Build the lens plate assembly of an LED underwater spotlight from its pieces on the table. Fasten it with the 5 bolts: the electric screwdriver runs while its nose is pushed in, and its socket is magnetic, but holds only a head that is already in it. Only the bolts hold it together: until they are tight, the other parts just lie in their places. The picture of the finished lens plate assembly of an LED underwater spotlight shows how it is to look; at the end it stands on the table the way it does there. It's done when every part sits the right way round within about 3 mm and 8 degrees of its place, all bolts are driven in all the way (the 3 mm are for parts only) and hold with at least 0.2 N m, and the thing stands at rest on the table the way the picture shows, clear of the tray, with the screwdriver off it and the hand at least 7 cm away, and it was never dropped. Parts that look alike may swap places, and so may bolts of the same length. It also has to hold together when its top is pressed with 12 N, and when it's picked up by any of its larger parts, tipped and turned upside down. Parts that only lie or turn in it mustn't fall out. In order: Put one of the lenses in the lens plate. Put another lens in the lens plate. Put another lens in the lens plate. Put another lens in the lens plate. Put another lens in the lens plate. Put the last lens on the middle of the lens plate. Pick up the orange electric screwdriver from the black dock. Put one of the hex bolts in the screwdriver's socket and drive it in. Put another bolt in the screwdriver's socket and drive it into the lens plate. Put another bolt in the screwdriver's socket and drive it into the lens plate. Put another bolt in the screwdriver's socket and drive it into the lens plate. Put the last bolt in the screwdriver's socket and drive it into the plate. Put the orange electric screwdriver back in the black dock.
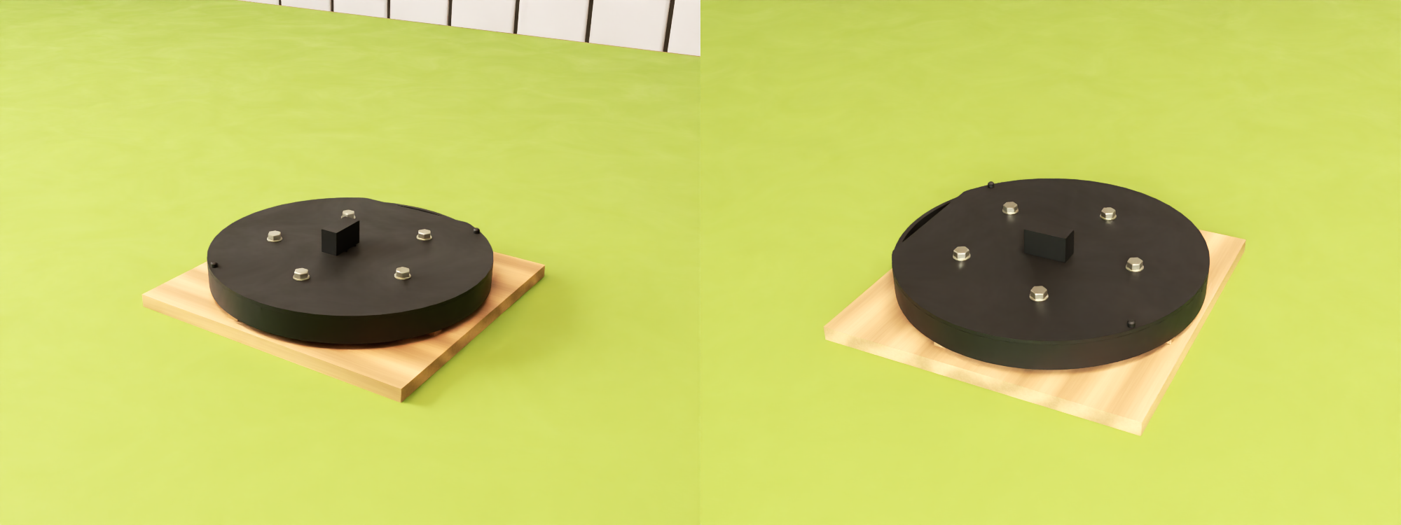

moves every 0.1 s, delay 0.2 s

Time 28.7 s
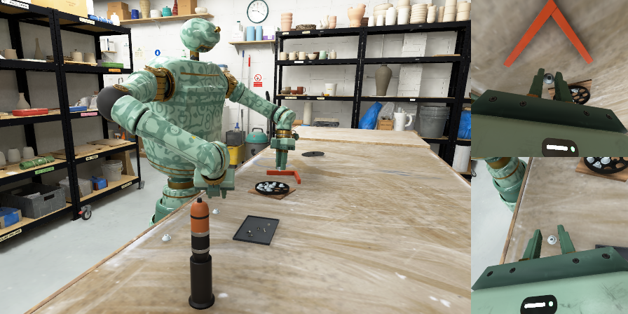C513 R486582475501571571600500499032e422511452 L546585560495598480542484411022e554536643

L496498468492535481500
L496498469492534480500
L496498470492533479500
L496498471492532478500
L496498473493532477500
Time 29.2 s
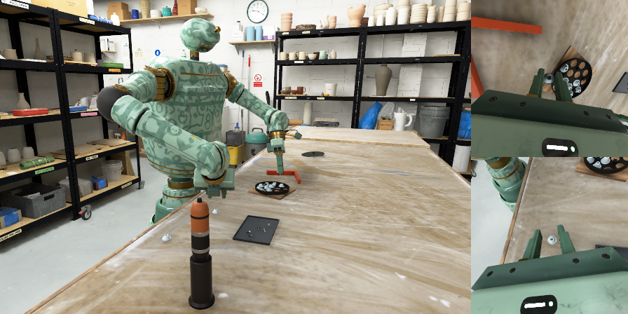C513 R486582475501571571600500499032e422511452 L545584542511593465472469409022e552541633

L495497475493531476500
L495497478492530476500e496506500
L494499480492527477500
L495502484493522479500
L495504487495517484500
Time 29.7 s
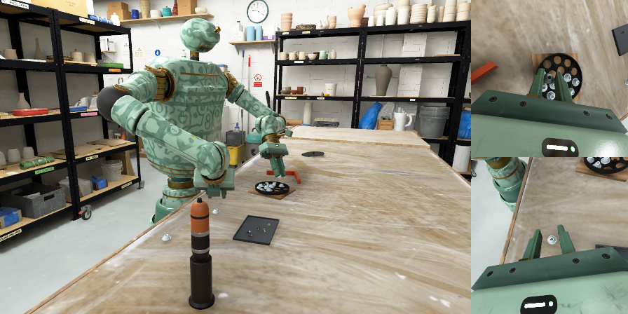C513 R486582475501571571600500499032e422511452 L543583529522580444418484445022e550544628

L497505492497510491500
L498505496498505495500
hold
hold
hold
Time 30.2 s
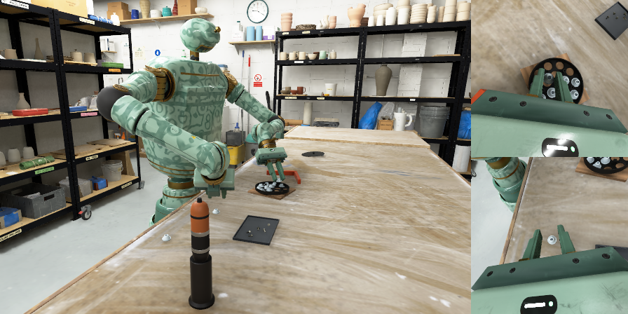C513 R486582475501571571600500499032e422511452 L541585523525570433406500465022e549546628

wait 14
L500500500
L499503500
L498507501501499501500
L498509501
L499509501500499500500
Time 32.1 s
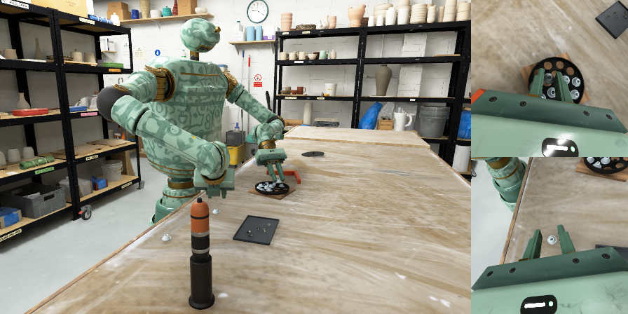C513 R486582475501571571600500499032e422511452 L541586523525571434406500465022e549546629

L499508501
L499507500
L500504500
L500503500
hold
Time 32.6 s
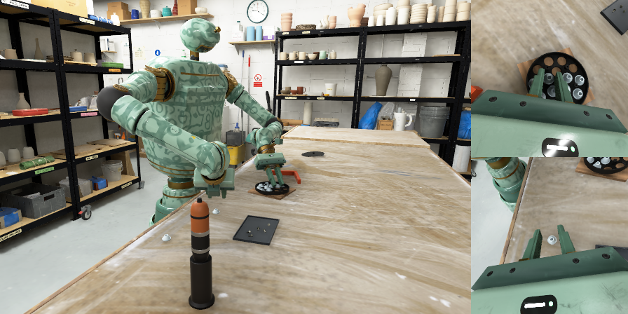C513 R486582475501571571600500499032e422511452 L540590523525571434407500464022e547548629

hold
hold
hold
hold
hold
hold
hold
hold
hold
hold
hold
hold
hold
hold
hold
L500499501
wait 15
L500500500500500500515
L500500500500500500503
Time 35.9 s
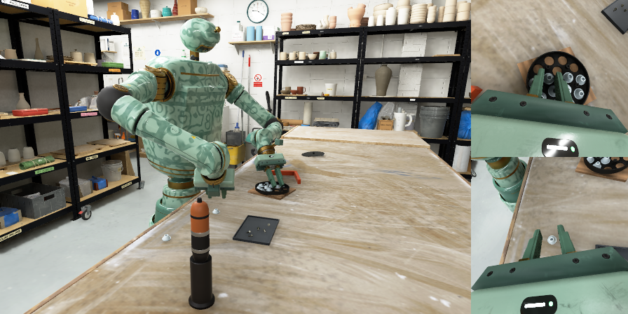C513 R486582475501571571600500499032e422511452 L540591524525571434407499464022e547548629

hold
L500499501500500500495
hold
L500499500500499500497
L499499500
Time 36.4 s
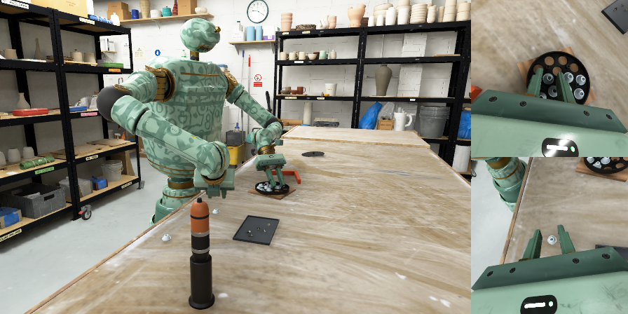C513 R486582475501571571600500499032e422511452 L540591524525571434407499464028e547548629

L499496500500500500500
L499492500
L500491500
L500492500
hold
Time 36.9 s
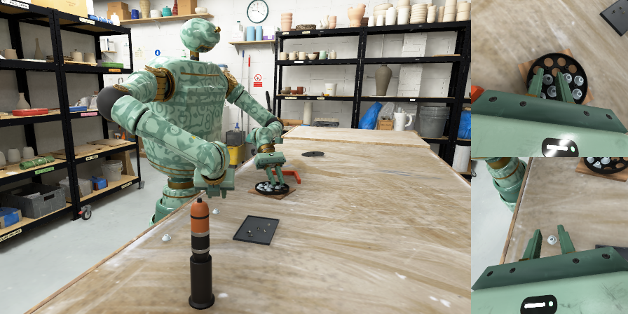C513 R486582475501571571600500499032e422511452 L540589523526571434407499463025e547548628

L499498501
hold
hold
L500500500
hold
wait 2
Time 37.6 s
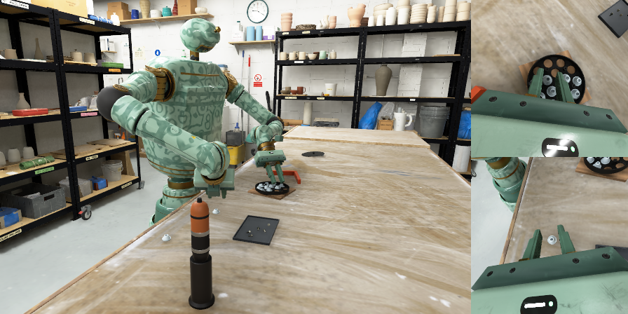C513 R486582475501571571600500499032e422511452 L540587523526571434407499463025e548547628

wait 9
L499500501500498500500
L497500501500495500500
L497502501500496499500
L498504500500498499500
L500506500
L500507500
L500506501
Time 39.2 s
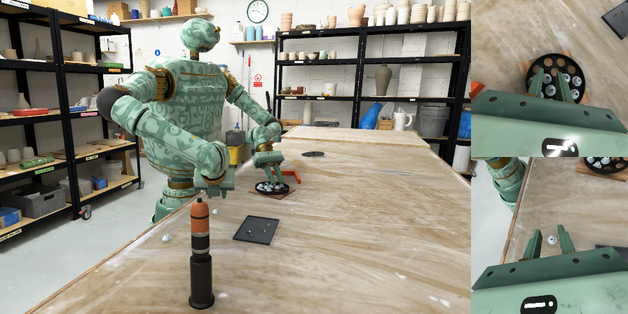C513 R485582475501571571600500499032e422511452 L540588524529571436409500459025e546549627

L499503501
L499501501
hold
L500498500
L500495500
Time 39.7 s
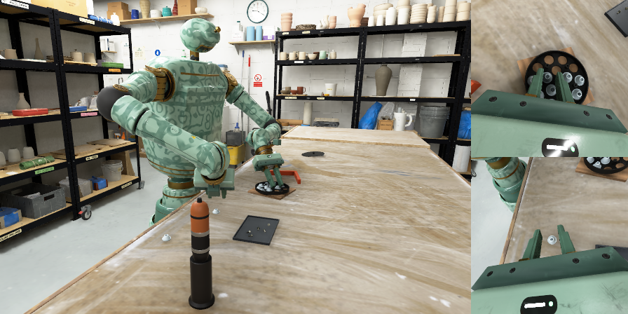C513 R486582475501571571600500499032e422511452 L539591524529571436409500458025e545550628

L500492500
L500490500
L500492500
hold
hold
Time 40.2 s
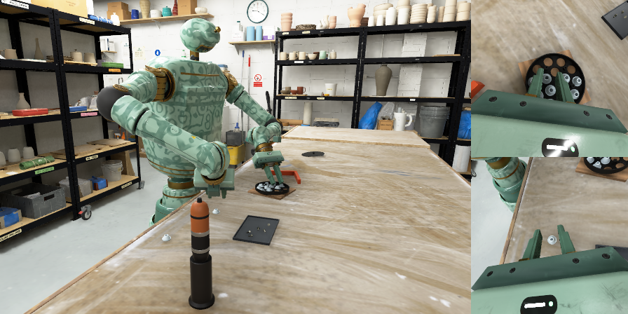C513 R486582475501571571600500499032e422511452 L540587524529571436409500458025e546549627

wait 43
R499502500
R499506500
R499512500
R498518499
R497521499
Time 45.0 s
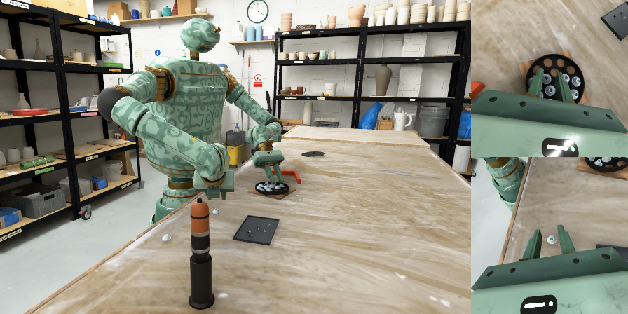C513 R485584475501571571600500499032e422511452 L540587524529571436409500458025e546549627

R498520500
R500515500
R500508500
R500504500
hold
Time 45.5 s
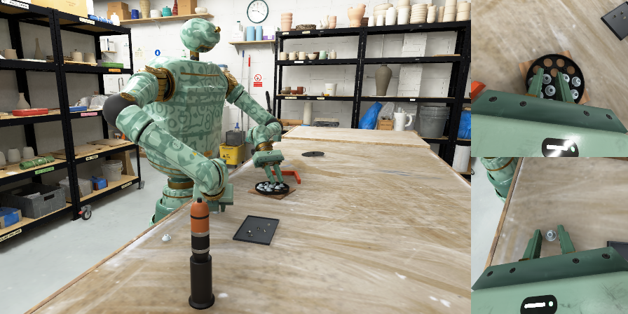C513 R485594475501571571600500499032e425516453 L540587524529571436409500458025e546549627

hold
hold
L500500500
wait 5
R500501501500500500495
hold
R500501501500500500495
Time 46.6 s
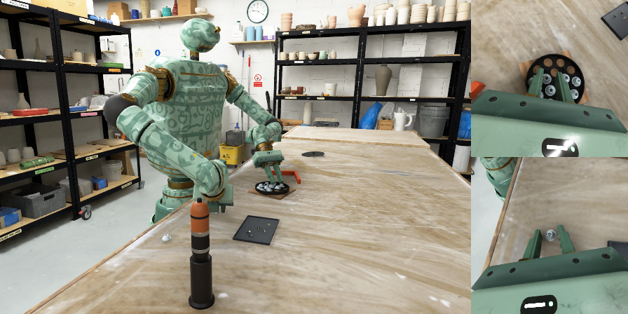C513 R485594475501571571600500499032e425516453 L540587524529571436409500458025e546549627

hold
R500501501500500500495
hold
R500501501500500500495
hold
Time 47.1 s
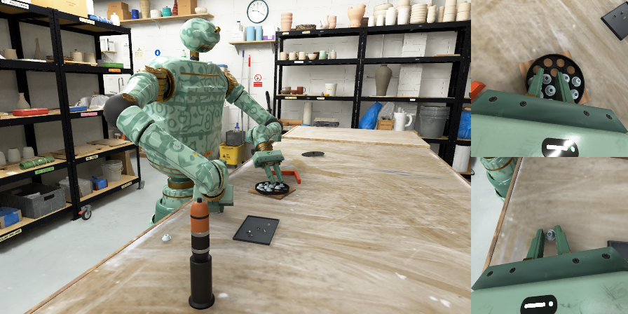C513 R485594475501570571600501499022e426516453 L540587524529571436409500458025e546549627

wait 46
R500500501 L501498500499500500500
R500497502499501500500 L502495501496499501500
R504493504499502499500 L504491504491497502500
R511487509498504497500 L507485508484495503500
R519483515497506496500 L513482513478493504500
R528482523497509495500 L517482521473493503500
R535483529498510494500 L519483529472495502500
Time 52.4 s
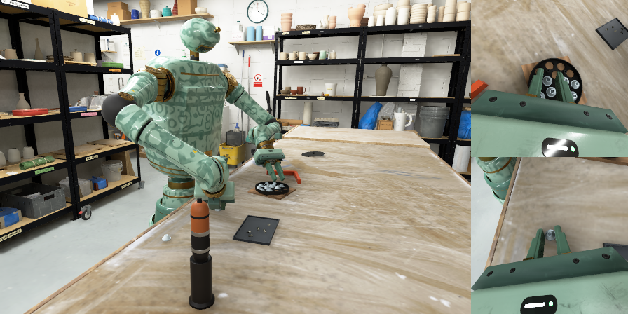C513 R487591477504572570600499496022e424515452 L541584525530563428411492455025e546550634

R539487534500509495500e512500500 L518485537475497499500
R540490536501508496500 L518488541479499497507
R540492536502507497500 L517491542482501495500e465502551
R540493537502506499500 L514493542486503494500
R539495537503505502500 L512494541489504494500
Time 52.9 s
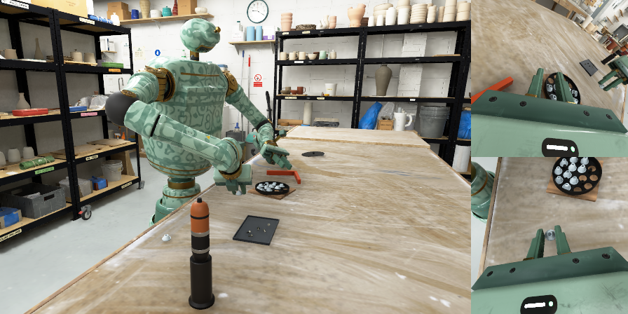C513 R505584492520573566598491481022e428514452 L551575541535528411415470457031e536552661

R538498534503504503500 L511496539491505494500
R534502530502504505500 L510498540494505494500
R527506524501503505500 L510501544496505494500e443515511
R517507515501502504500 L509500548496506493500
R508506508501502503500 L508500549497508493500
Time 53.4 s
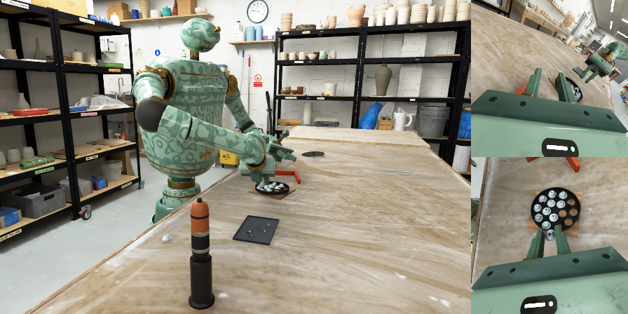C513 R526582510523570567596496472022e447518457 L558572562529507405409471470032e512556679

R503503503 L507500550499509493500
L506500552501510492500
L504500554504510492500
L502501553507511493500
L500503553511511493500
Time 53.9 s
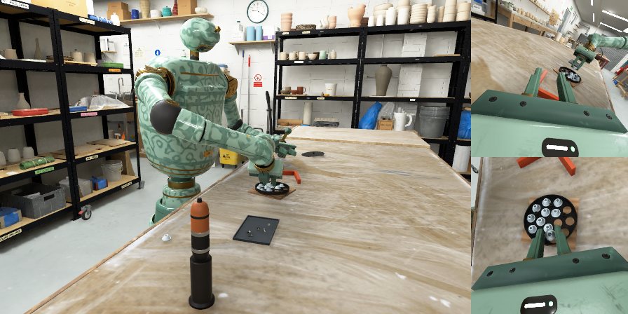C513 R531585514521571568595501469022e453520460 L562573588515503401403483485032e499553687

L499504553514510494500
L496505553519510494500
L494507550523508495500
L492509546528505497500
L491511542530502498500e491463515
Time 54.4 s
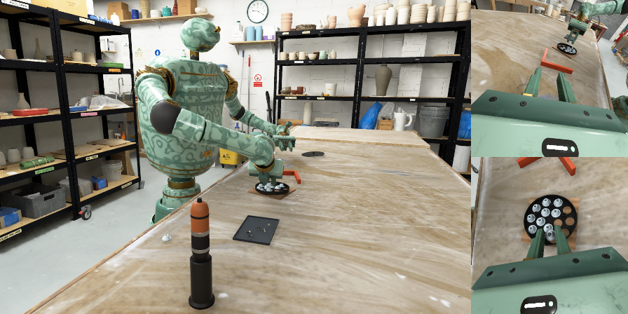C513 R531585514521570568595501470022e453520460 L562574616498525403400496501032e502534701

L491512534527500498500e484481509
L493512527522498498500e484493505
L496511517514498499500
L499508509507498500500e494502500
L499504504503499500500
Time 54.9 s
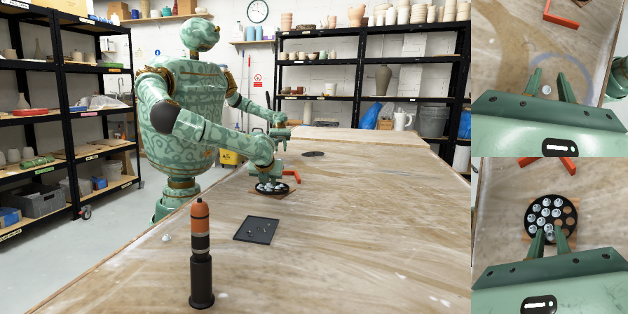C513 R530585514521571568595501470022e453520460 L558580636497566425400500503032e497519707

L499501502
hold
hold
hold
hold
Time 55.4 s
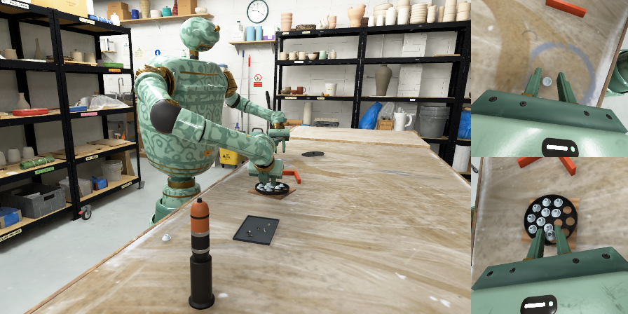C513 R531585514521571568595501470022e453520460 L557582639499571429400500501032e496520707

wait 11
R500500500
R500504499499499500500
R500508498
R500509498
R500509499
R500508499
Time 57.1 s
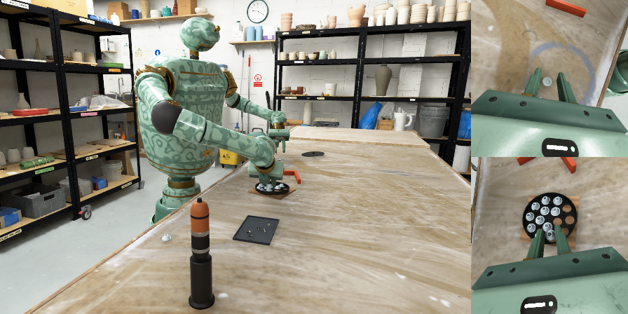C513 R531586513520571567596501470022e454521461 L557582639499571429400500501032e496520707

R500506500
R500504500
R500503500
hold
hold
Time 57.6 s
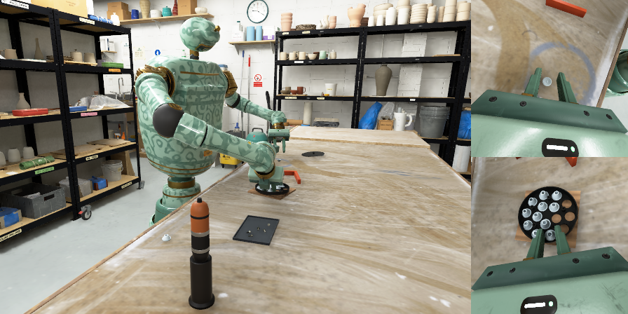C513 R531590513520571567596501470022e454523461 L557582639499571429400500501032e496520707

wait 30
R499500501
hold
hold
hold
hold
hold
hold
hold
hold
hold
hold
hold
hold
hold
hold
hold
hold
R499500501500500500515
R499500501500500500503
hold
R500501499499500500495
